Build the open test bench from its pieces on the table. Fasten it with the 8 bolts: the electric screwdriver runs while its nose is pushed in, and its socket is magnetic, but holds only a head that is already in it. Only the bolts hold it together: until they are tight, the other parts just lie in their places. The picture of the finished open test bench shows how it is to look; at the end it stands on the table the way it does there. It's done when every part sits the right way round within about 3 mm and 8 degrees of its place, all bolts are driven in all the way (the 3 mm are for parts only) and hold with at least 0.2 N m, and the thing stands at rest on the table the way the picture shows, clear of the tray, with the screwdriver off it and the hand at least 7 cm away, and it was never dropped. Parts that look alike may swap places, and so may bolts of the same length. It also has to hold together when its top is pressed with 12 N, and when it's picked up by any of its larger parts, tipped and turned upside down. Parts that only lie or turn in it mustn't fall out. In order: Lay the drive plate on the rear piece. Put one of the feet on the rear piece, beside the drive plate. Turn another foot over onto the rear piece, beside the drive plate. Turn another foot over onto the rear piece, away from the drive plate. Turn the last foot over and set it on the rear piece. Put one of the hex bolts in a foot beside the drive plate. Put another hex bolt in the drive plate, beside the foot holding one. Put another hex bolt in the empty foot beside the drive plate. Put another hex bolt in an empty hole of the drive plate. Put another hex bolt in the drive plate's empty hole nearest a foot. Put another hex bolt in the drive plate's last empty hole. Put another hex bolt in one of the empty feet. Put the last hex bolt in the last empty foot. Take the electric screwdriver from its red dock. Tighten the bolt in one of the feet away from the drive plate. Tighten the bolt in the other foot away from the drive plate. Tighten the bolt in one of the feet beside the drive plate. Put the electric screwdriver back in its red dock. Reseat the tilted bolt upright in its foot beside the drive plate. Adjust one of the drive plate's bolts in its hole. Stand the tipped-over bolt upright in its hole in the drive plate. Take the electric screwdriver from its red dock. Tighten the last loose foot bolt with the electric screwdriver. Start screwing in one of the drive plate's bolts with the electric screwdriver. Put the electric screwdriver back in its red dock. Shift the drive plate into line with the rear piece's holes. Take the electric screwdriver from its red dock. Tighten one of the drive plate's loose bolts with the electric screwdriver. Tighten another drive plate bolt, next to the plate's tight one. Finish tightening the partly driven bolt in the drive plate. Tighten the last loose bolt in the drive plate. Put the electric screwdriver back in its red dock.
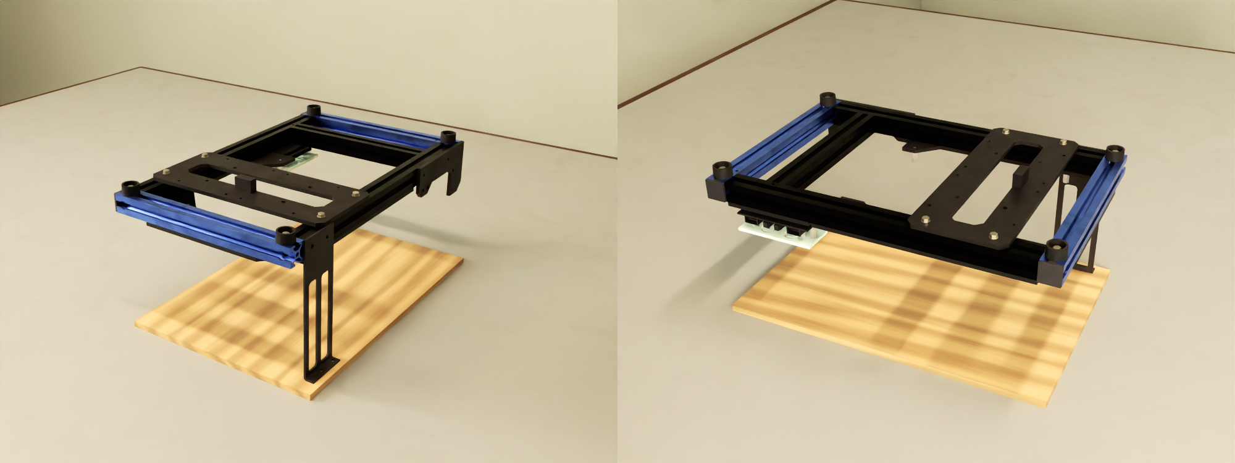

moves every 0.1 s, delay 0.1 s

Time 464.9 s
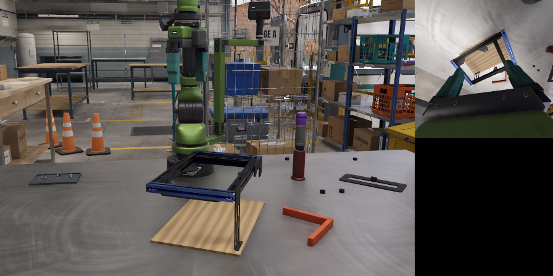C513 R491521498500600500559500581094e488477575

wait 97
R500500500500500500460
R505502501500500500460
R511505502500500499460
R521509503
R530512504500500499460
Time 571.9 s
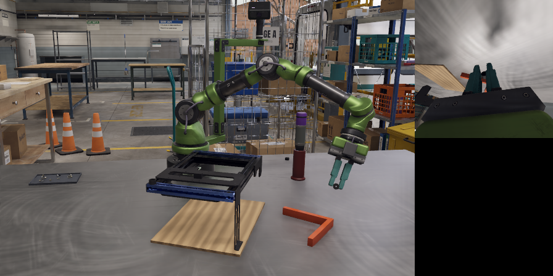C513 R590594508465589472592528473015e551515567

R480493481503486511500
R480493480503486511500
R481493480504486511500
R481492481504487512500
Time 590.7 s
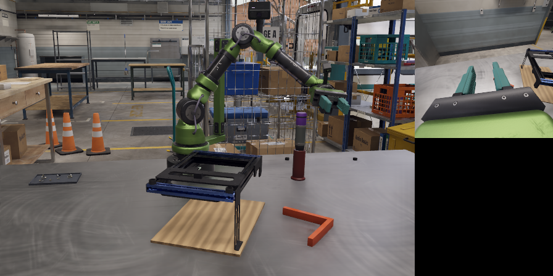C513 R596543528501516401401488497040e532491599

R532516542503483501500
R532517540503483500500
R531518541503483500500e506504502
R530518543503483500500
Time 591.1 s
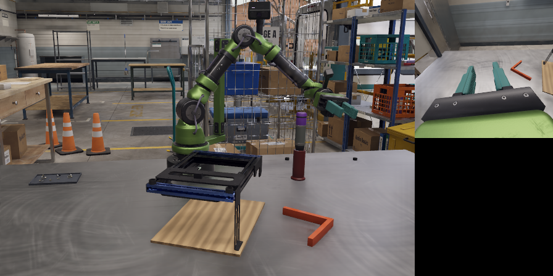C513 R610550547526521406405488471040e533492601

R530518543504484500500
R530518544504483501500e508507505
R528519545503483501500
R526520546504484500500e510509501
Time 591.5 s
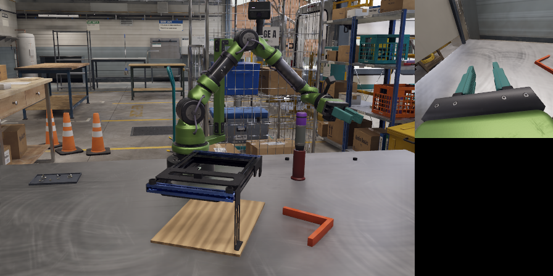C513 R624558567549526417416489447040e536494603

R524521547504483500500
R522523546504483501500
R522527547504483501500e513514505
R522529547504484500500
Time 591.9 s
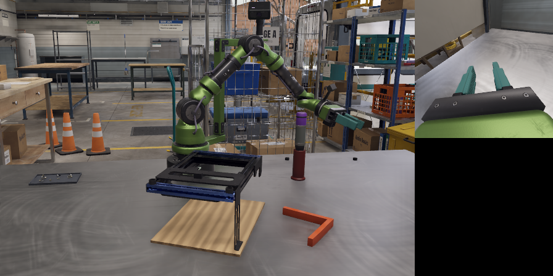C513 R634567588568530433432492427040e540499605

R520530546504484501500
R517531545504484501500
R515532543504484501500
R514532540504485501500
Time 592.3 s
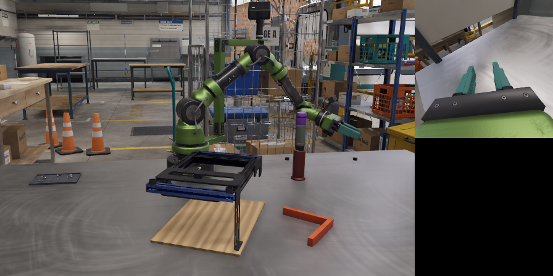C513 R643581608581535454452496413040e547507609

R513529532503488501500
R510524522502492501500
R506518511501495500500
R503514504
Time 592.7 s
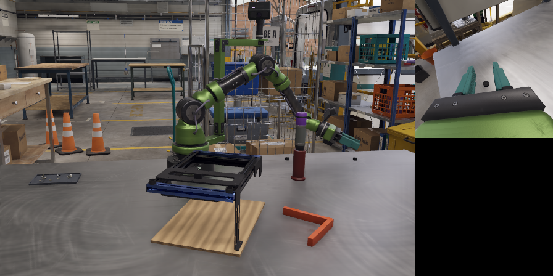C513 R648594623588538470468500405040e552516612

R500510501
R499506500
hold
R500501500
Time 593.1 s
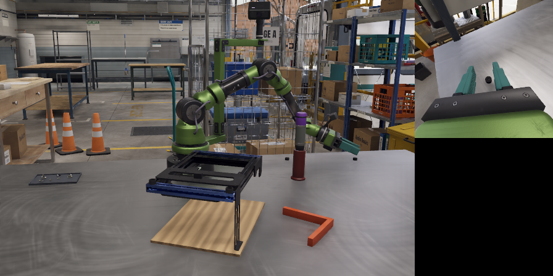C513 R649598624588538472470500405040e553519613

hold
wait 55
R500501499500500500488
R499502499
R499504498
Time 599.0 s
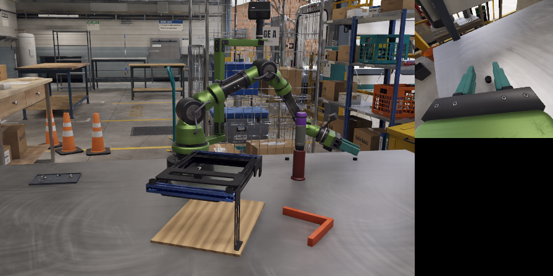C513 R649599624588538472470500405040e553520613

R499507498
R499508498
R499509499
R499508500
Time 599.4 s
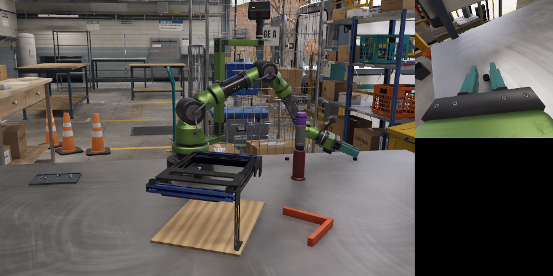C513 R649601623588538472470500405028e554521613

R499506500
R500503499
hold
R501501500
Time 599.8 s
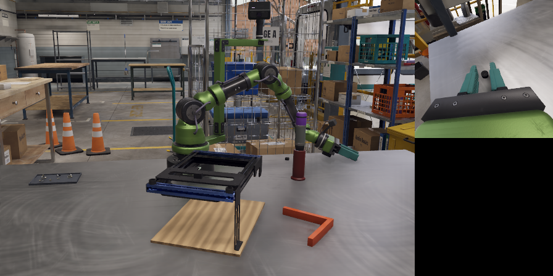C513 R648604623588538472470500405028e554523613

R501501500500500500472
Re502500496
hold
hold
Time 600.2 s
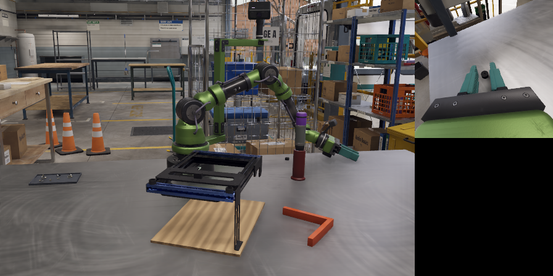C513 R648604623588538472470500405028e555523613

hold
hold
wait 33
R500498500
R500492499
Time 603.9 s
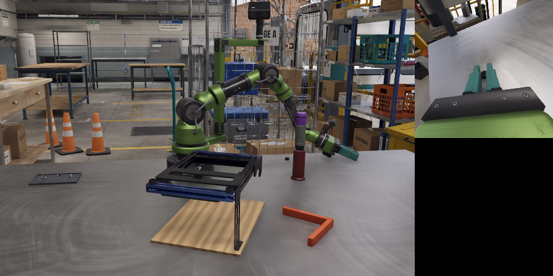C513 R648604623588538472470500405015e555523612

R499487499501501501500
R497485497504505502500
R494486495507509503500
R492489494509511504500
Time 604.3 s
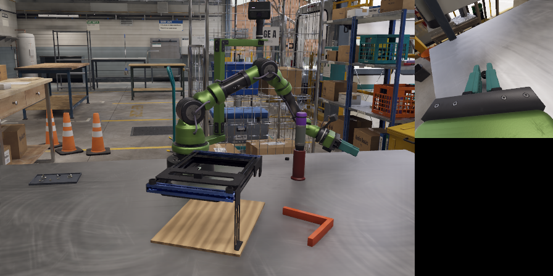C513 R647599621586541469465504407015e554519611

R491494493510513505500
R491497493511513505500
R490499493511513504500
R491499494511513504500
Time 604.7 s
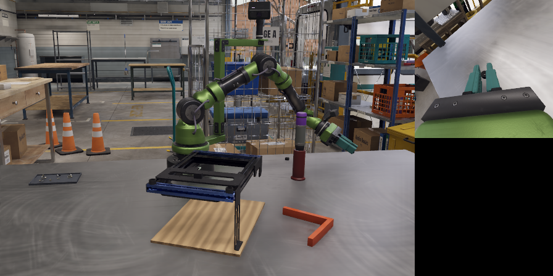C513 R643596618576552461447515416015e552515608

R491499494510513505500
R490500494511513505500
R490500496511513505500
R490500496511513505500
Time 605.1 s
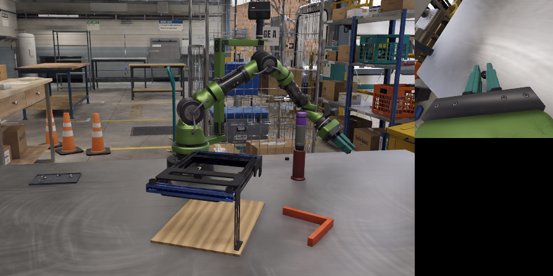C513 R639596616563564457430523432015e552513605

R490501496511513504500
R491500496512512504500
R490500497512512505500
R490501498512512505500
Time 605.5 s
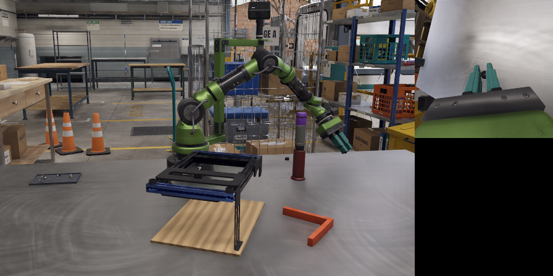C513 R635596614550576458417528452015e552512601

R491502500512512504500
R491502500512512504500
R490501500512512504500
R491501501512512504500
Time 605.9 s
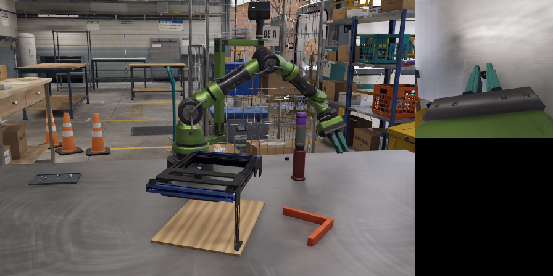C513 R630597614537586465408529473015e552511596

R492502501512512505500e502502485
R491502501512512505500
R491502502513511504500
R490502502513511504500
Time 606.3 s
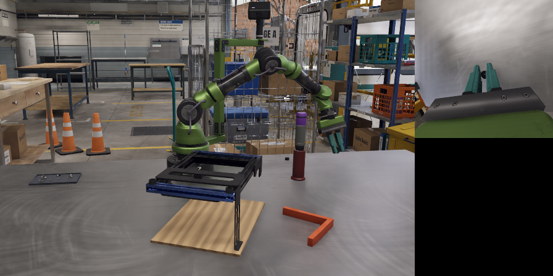C513 R626597615526594476403525496015e553511590

R490502502513511504500
R492502502513511504500
R492502502513511504500
R492503503513511504500
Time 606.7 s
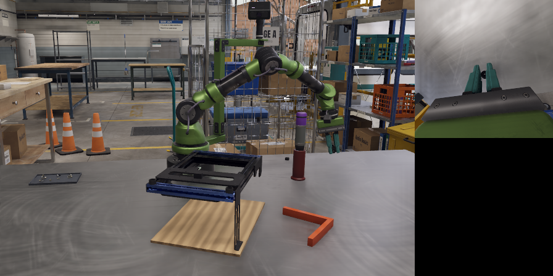C513 R622598615517598492403518517015e552511583

R492503503513511503500
R493502503513511503500
R494503504513510503500
R495506504512508503500
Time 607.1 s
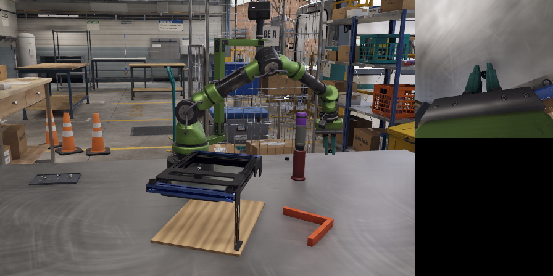C513 R619599617512599510407508536015e551511575

R496509503509507502500
R497512502505504502500
R499512501503502501500
R499509500
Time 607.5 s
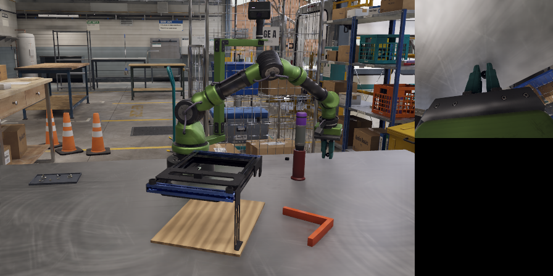C513 R618604618510597520410500544015e552514570

R499506500
hold
hold
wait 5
R500501500
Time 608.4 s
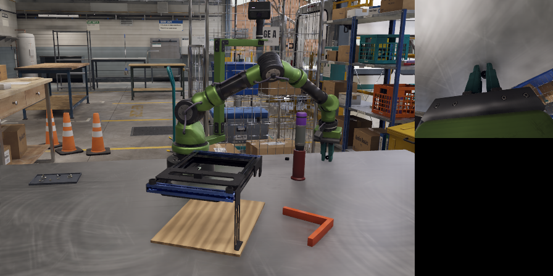C513 R617606618510597521411500545015e552515569

R500502500
R500503500
hold
R500502500
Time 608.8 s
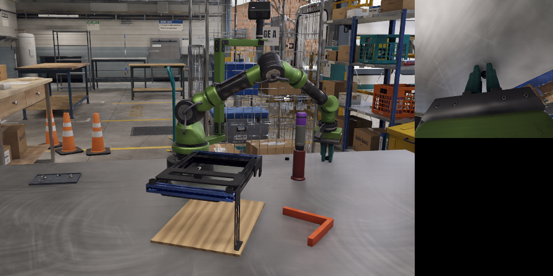C513 R617607618510597521411500545015e553516569

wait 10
R500502500500500500515
hold
hold
hold
hold
hold
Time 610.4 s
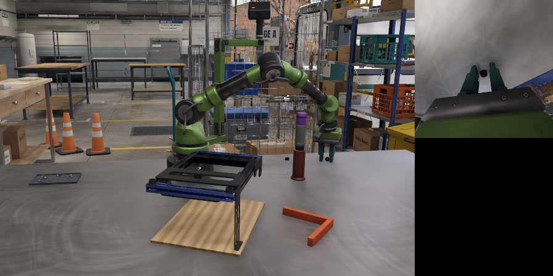C513 R617607618510597520411500545030e553515569

R501501499
R500495499
R500488499500501500500
R499488500500507500500e495492499
R498492500500514500500
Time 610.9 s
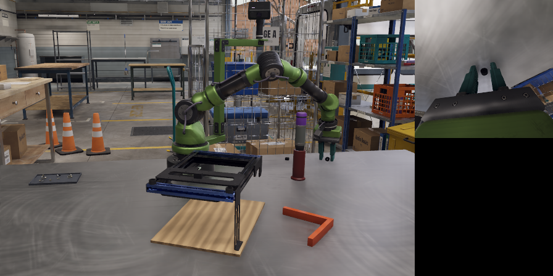C513 R617604618510597520411500546030e552514569

R498496500500517500500
R499499500500518500500
R499499501499519500500
R498499502500519500500
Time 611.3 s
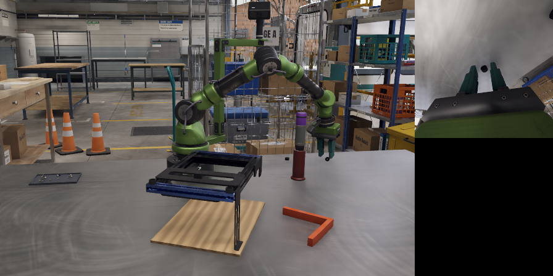C513 R616602618515597517425500566030e550510571

R498499502500518500500
R499500501500518500500
R499500502500518500500
R499500502500518500500
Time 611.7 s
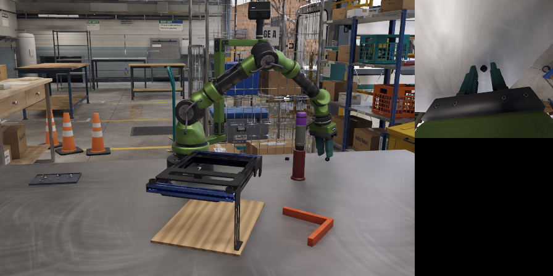C513 R616602619519597512446500584030e548506576

R499500502500519501500
R499500502500519501500
R499500502500518500500
R499500502500518500500
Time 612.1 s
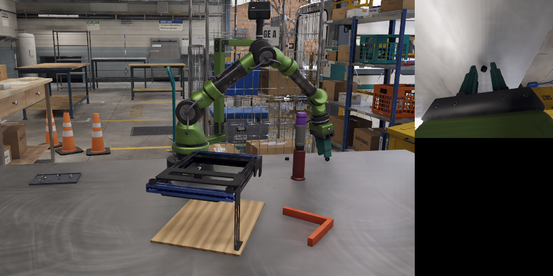C513 R615602619521598506473500596030e547504582

R500500502500518500500e500499510
R501500502500518500500
R500501501500519500500
R500500502500519500500
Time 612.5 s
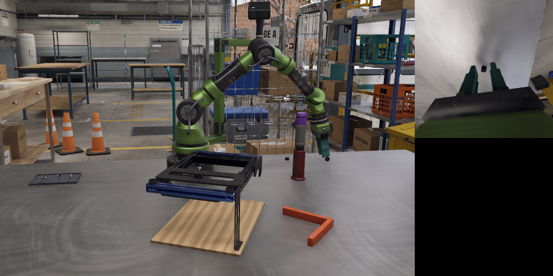C513 R615602620522598500500499600030e547503587

R500500502500518500500
R500500502500518500500
R500500502499518500500
R501499502499518500500
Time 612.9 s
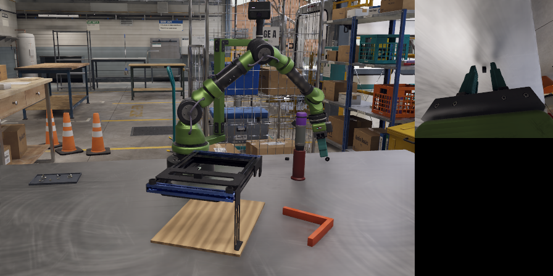C513 R615602621521598494529499596030e547503592

R501499501500518500500
R501500501500518500500
R502501502500518500500
R502501502500518500500
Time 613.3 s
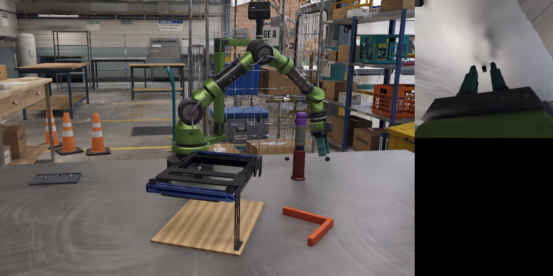C513 R616602622518598488554500584030e547504597

R501500502500518500500
R501499502500519500500
R501500501500519500500
R501500502500518500500
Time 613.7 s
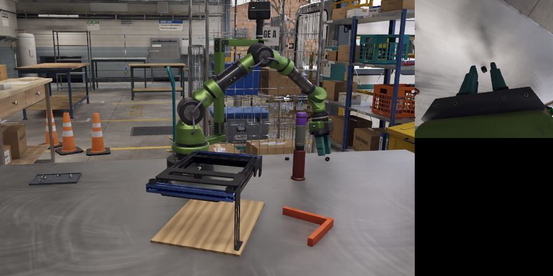C513 R616602623514598483576500565030e548507602

R502500501500518500500e504507503
R502500501500518500500
R502499500500518500500
R502499501500518500500
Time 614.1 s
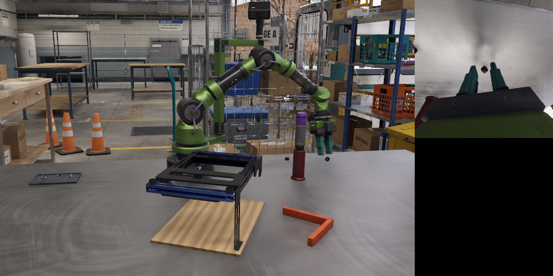C513 R617602623509598480591500540030e550510604

R502500500500518500500
R502500501500518500500
R503500501500518500500
R503500500501518500500
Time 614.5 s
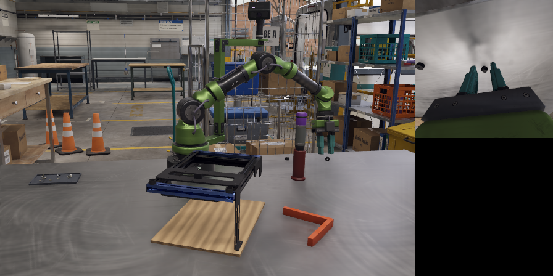C513 R618602623503598479599500513030e552513607

R503500499500518500500
R503500499500518500500
R502500500500518499500
R502501499500518500500
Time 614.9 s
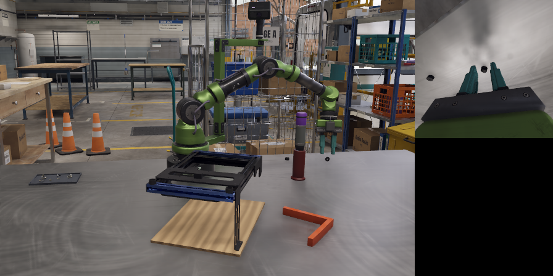C513 R619601623497598479599500485030e554517608

R501501499500516500500
R501500499500513500500
R501499500500510500500
R501500499500506500500
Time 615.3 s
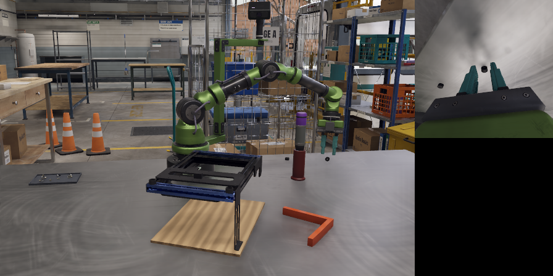C513 R620602623492598481592500461030e555521609

R500501499500503500500
hold
hold
hold
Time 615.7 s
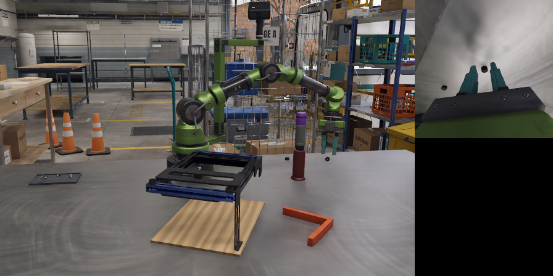C513 R620602623491598481590500456030e555522609

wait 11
R500500500500500500497
hold
R500502500
R500504500
R500506500500501500500
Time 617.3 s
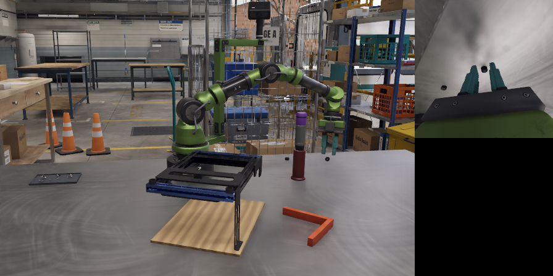C513 R620602623491598481590500456027e555522609

R500506500
R500506500
R499506499500501500500
R499505499
